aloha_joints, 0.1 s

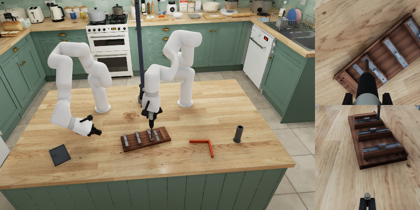R joints -28 15 5 136 53 72 -150, 426 -299 88, -1 85 -53, 100 0 -2, 2. L joints 31 4 2 112 3 63 6, 471 49 233, 0 -5 -100, -45 -89 5, 34. Camera 1444 44 1028, -80 4 -60, 7 100 -3
[0.547, 0.067, 0.035, 1.955, 0.049, 1.091, 0.096, 0.38, -0.494, 0.261, 0.092, 2.374, 0.931, 1.249, -2.619, 0.02]

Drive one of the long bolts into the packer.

[0.493, 0.066, 0.001, 1.972, 0.168, 1.085, -0.039, 0.00, -0.494, 0.261, 0.092, 2.374, 0.931, 1.249, -2.619, 0.00]
